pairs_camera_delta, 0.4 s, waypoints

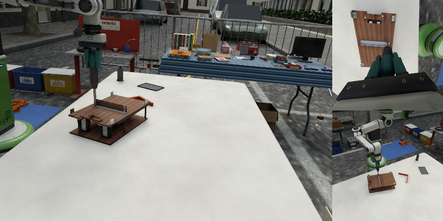R -290 -183 1096, -6 93 36, -98 -11 13, 32. Base. Camera 1266, 7 -93 -36

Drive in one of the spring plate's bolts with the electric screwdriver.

position x=-1 y=-1 z=-1 rotation rx=+0.2 ry=-0.2 rz=+0.6 grip=-32
